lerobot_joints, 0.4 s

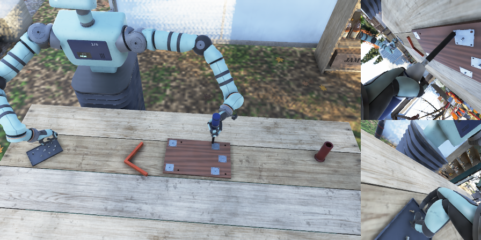R joints 66 50 -66 80 141 -98 -70, 463 -170 781, 0 0 -100, -72 70 0, 5, tips 15 27 90, 15 52 92, 6 37 62. L joints 31 98 -73 65 19 79 -63, 463 622 906, 98 10 -17, -7 99 16, 0, tips 31 -55 86, 17 -29 62, 4 -28 60. Torso joints 206. Base. Camera 1201 517 1905, -63 -5 -77, -7 100 0
{"right_j1.pos": 65.6, "right_j2.pos": 49.6, "right_j3.pos": -65.8, "right_j4.pos": 80.2, "right_j5.pos": 140.9, "right_j6.pos": -97.7, "right_j7.pos": -70.0, "right_grip.pos": 6, "right_thumb_x.pos": 14.8, "right_thumb_y.pos": 26.8, "right_thumb_z.pos": 90.2, "right_index_x.pos": 14.9, "right_index_y.pos": 51.9, "right_index_z.pos": 91.7, "right_middle_x.pos": 5.7, "right_middle_y.pos": 36.5, "right_middle_z.pos": 61.9, "left_j1.pos": 30.5, "left_j2.pos": 98.3, "left_j3.pos": -73.3, "left_j4.pos": 64.7, "left_j5.pos": 19.5, "left_j6.pos": 78.9, "left_j7.pos": -63.3, "left_grip.pos": 0, "left_thumb_x.pos": 30.8, "left_thumb_y.pos": -54.7, "left_thumb_z.pos": 85.6, "left_index_x.pos": 16.6, "left_index_y.pos": -29.4, "left_index_z.pos": 61.6, "left_middle_x.pos": 4.2, "left_middle_y.pos": -27.9, "left_middle_z.pos": 60.4, "t1.pos": 205.8, "forward.pos": 0.0, "left.pos": 0.0, "turn_left.pos": 0.0}

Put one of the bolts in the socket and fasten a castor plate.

{"right_j1.pos": 65.6, "right_j2.pos": 49.6, "right_j3.pos": -65.8, "right_j4.pos": 80.2, "right_j5.pos": 140.9, "right_j6.pos": -97.7, "right_j7.pos": -70.0, "right_grip.pos": 6, "right_thumb_x.pos": 14.8, "right_thumb_y.pos": 26.8, "right_thumb_z.pos": 90.2, "right_index_x.pos": 14.8, "right_index_y.pos": 51.9, "right_index_z.pos": 91.6, "right_middle_x.pos": 5.7, "right_middle_y.pos": 36.6, "right_middle_z.pos": 62.0, "left_j1.pos": 30.4, "left_j2.pos": 97.9, "left_j3.pos": -73.4, "left_j4.pos": 64.6, "left_j5.pos": 19.4, "left_j6.pos": 78.7, "left_j7.pos": -63.3, "left_grip.pos": 0, "left_thumb_x.pos": 28.0, "left_thumb_y.pos": -63.5, "left_thumb_z.pos": 80.3, "left_index_x.pos": 18.3, "left_index_y.pos": -36.4, "left_index_z.pos": 41.7, "left_middle_x.pos": 3.9, "left_middle_y.pos": -36.9, "left_middle_z.pos": 46.4, "t1.pos": 205.9, "forward.pos": 0.0, "left.pos": 0.0, "turn_left.pos": 0.0}
